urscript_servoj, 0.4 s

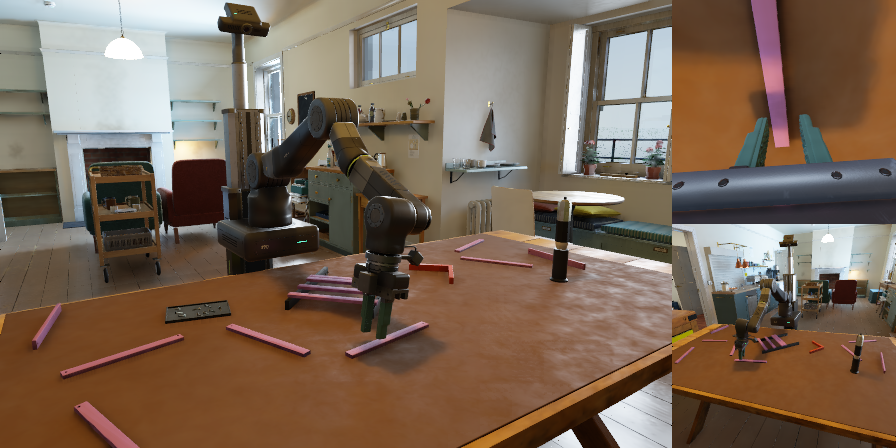R joints -1 76 40 -11 63 -93, 777 -95 43, 2 -17 -98, 99 14 0, 32. Torso joints 490. Base. Camera 1469 -598 415, -84 51 -19, 52 85 -1
servoj([-0.0094, 1.3331, 0.7058, -0.1915, 1.0930, -1.6163])
rq_move(180)
set_torso([0.490])
set_base([0.000, 0.000, 0.0000])

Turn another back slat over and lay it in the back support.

servoj([-0.0268, 1.3273, 0.7191, -0.1500, 1.0931, -1.6176])
rq_move(173)
set_base([0.000, 0.000, 0.0001])
